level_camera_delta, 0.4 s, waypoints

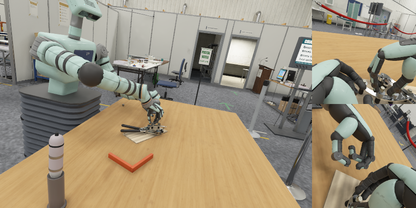R 36 401 926, -1 100 -1, 93 2 37, 13, tips 13 27 105, 20 53 106, 5 52 105. L 42 395 974, -39 50 -77, -89 0 45, 5, tips 15 -27 90, 15 -52 92, 5 -36 62. Base. Camera 449, 4 30 95, 99 -14 0

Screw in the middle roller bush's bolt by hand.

R503499498501417500501t500500500i500499500m500501500 L500500500500500500499t500500500i500500500m500500500 B500500500
